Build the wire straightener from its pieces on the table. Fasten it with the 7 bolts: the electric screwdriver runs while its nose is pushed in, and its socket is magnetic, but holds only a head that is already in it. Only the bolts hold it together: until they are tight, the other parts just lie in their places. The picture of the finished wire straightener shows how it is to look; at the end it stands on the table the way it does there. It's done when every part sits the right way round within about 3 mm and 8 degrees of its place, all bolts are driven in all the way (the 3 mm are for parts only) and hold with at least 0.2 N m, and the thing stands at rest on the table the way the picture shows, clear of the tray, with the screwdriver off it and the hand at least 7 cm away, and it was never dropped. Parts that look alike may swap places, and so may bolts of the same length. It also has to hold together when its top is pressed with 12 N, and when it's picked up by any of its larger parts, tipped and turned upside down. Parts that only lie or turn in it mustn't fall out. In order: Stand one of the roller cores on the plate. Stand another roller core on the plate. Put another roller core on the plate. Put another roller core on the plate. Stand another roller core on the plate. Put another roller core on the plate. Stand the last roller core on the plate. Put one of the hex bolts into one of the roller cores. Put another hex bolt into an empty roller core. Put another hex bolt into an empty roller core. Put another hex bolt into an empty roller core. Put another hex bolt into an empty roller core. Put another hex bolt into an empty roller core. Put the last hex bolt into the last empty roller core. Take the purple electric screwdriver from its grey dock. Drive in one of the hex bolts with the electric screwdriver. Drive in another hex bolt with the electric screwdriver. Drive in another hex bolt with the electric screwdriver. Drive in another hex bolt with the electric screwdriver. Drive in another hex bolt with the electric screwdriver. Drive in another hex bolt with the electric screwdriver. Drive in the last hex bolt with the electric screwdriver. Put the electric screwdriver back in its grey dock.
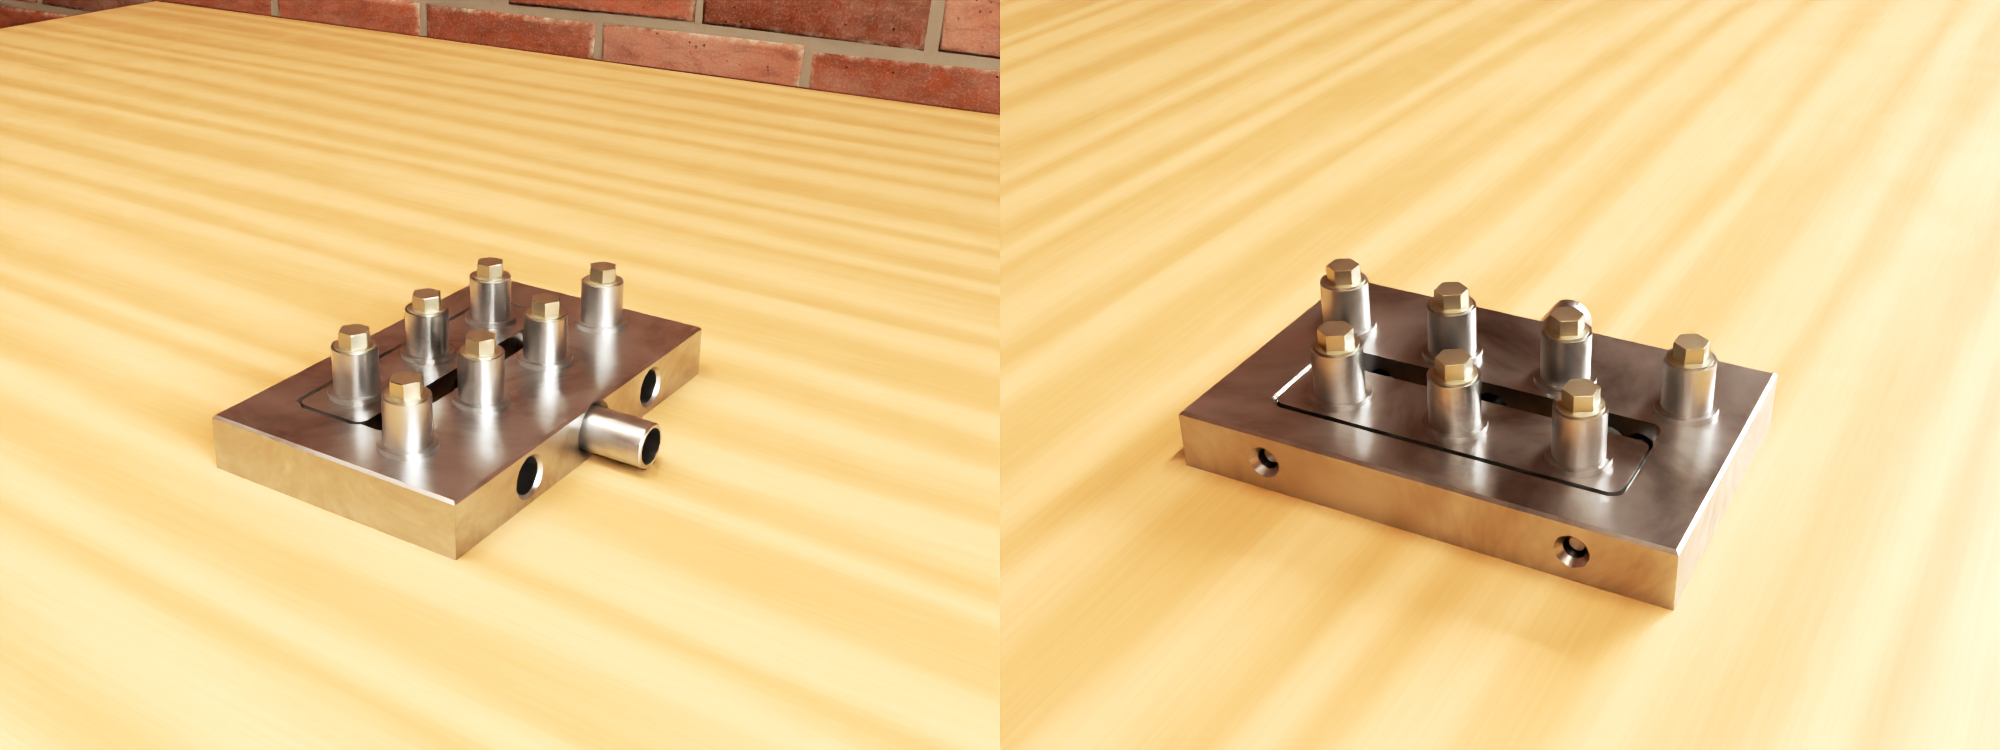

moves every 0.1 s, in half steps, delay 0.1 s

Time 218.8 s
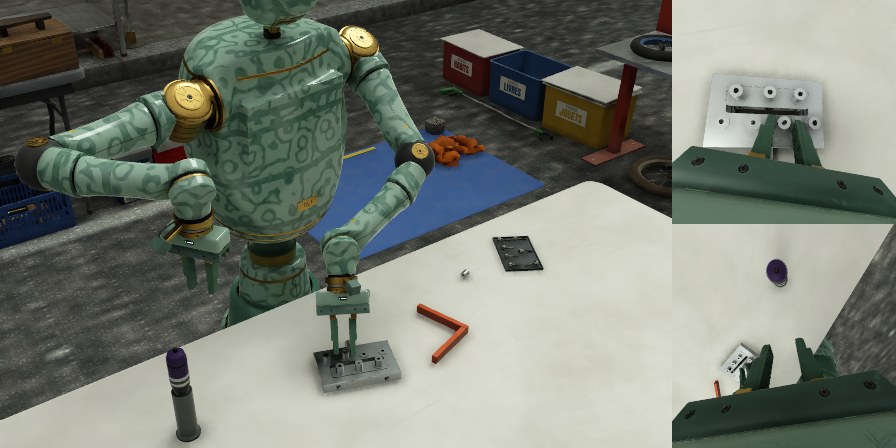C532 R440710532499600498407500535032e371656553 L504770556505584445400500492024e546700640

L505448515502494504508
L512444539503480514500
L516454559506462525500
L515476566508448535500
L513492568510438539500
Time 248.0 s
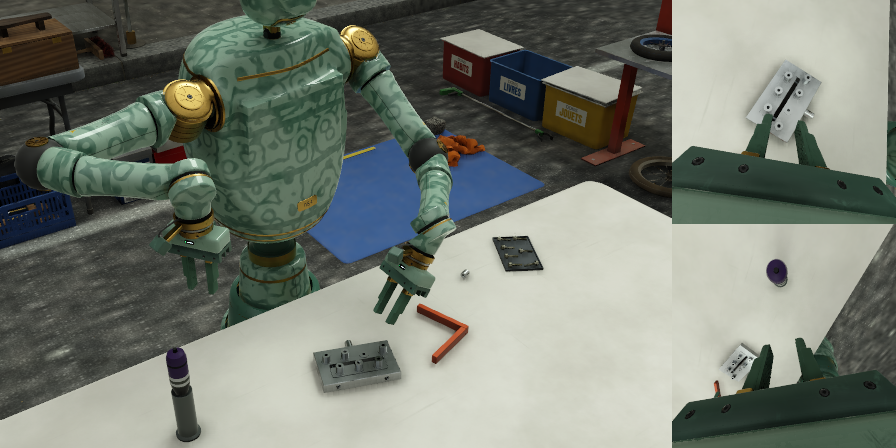C532 R440710532499600498407500536032e371656553 L524750561455584469444501583032e555704650

hold
hold
hold
hold
B501505500
B503517501
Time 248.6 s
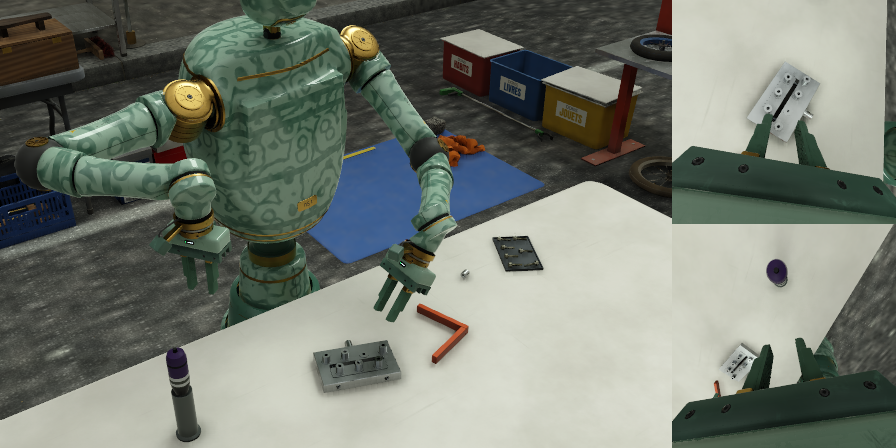C532 R441710533499600499406500535032e371656554 L525749562455584469444500583032e556704651

B505529503
B505532503
B504525502
B502512501
hold
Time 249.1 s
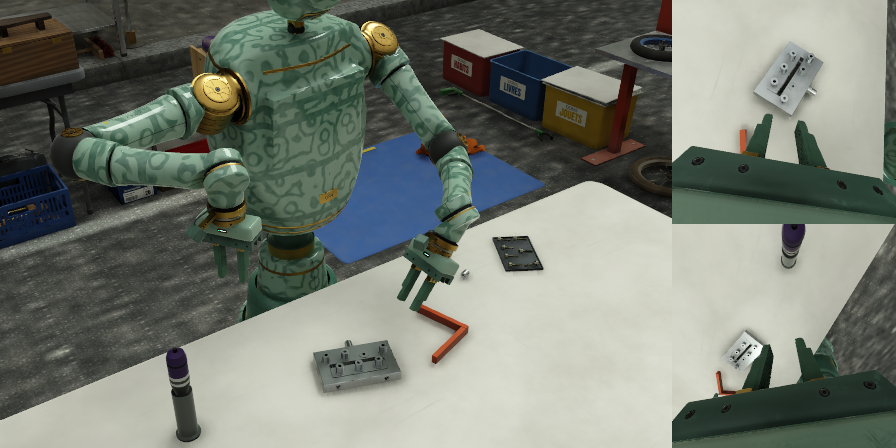C532 R453710540499600498406499535032e383656560 L537749570455583468443500582032e566704659

hold
hold
hold
hold
hold
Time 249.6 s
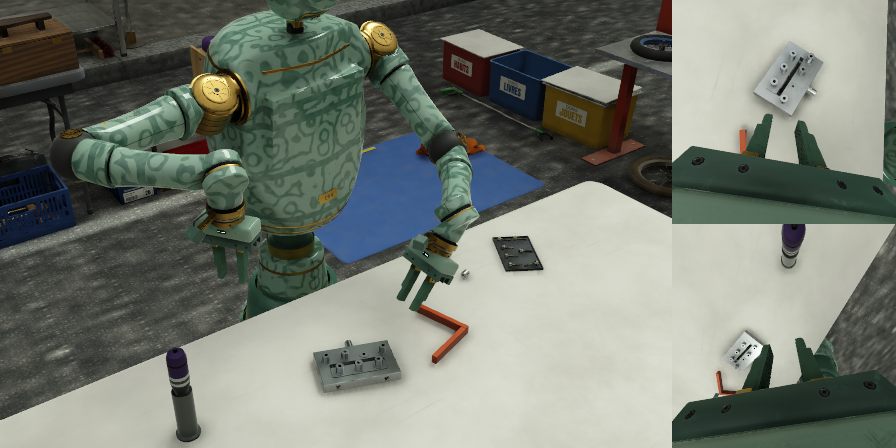C532 R453710540499600498406500535032e383656560 L537749570455584468443500582032e566704659

hold
hold
hold
R500502500 L500502500
R500512500 L500512500e503512500
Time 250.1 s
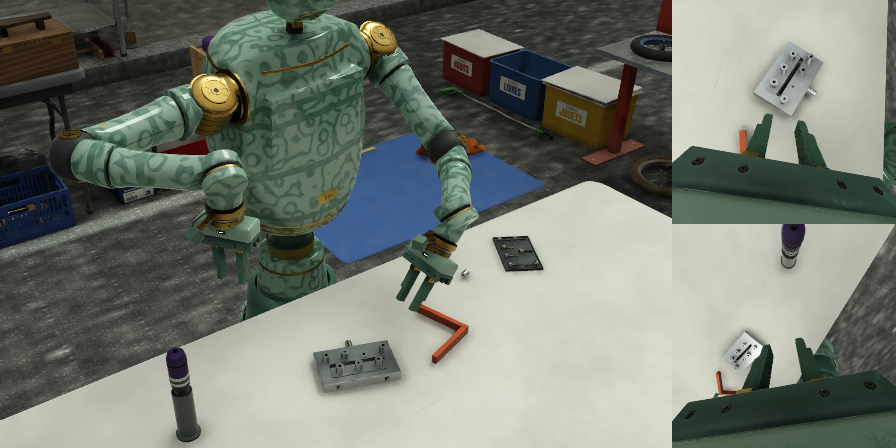C532 R453710540499600498406500535032e383656560 L537750569455584469443500582032e566704659

R500528500e501522499 L499528501e510528498
R500542500e501530499 L500544500e514544500
R500548500e501532499 L500550500e516552498
R500546500500500500500 L500546500e518552498
R499538501 L501536501e520544497
